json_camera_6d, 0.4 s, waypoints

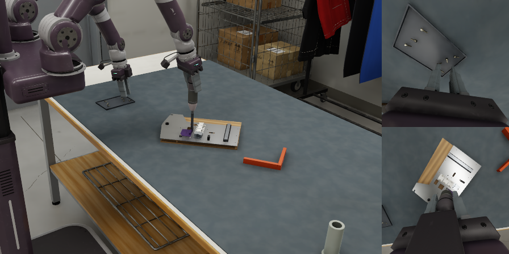R 13 -151 1719, 20 80 56, 57 38 -73, 36. L -294 -153 2081, 13 91 39, 36 -41 84, 24. Base. Camera 845, 2 -89 -45
{"right": {"position": [0.013, -0.151, 1.719], "rotation": [0.798, -0.465, 0.382, 0.569, 0.375, -0.732], "gripper": 0.036}, "left": {"position": [-0.294, -0.153, 2.081], "rotation": [-0.925, -0.025, 0.379, 0.356, -0.408, 0.841], "gripper": 0.024}, "base": [0.000, 0.000, 0.000]}

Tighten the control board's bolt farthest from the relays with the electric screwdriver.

{"right": {"position": [0.012, -0.165, 1.712], "rotation": [0.799, -0.465, 0.382, 0.569, 0.375, -0.732], "gripper": 0.026}, "left": {"position": [-0.294, -0.153, 2.082], "rotation": [-0.925, -0.026, 0.379, 0.356, -0.407, 0.841], "gripper": 0.024}, "base": [0.000, 0.000, 0.000]}
